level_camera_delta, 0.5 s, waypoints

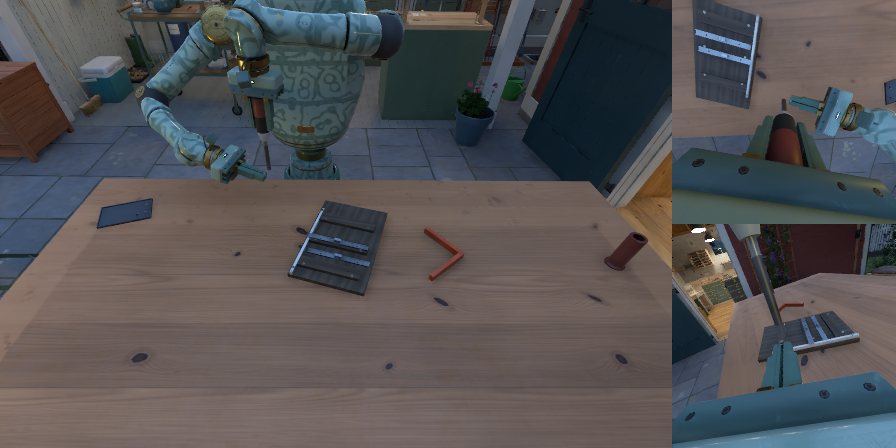R -201 534 747, 94 23 -26, -28 3 -96, 2. L -173 374 737, -1 100 -1, -96 0 27, 32. Base. Camera 690, 1 69 72, 100 -1 0

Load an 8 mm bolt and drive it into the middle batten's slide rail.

R503499500496500500498 L500499500500500500490 B500500500
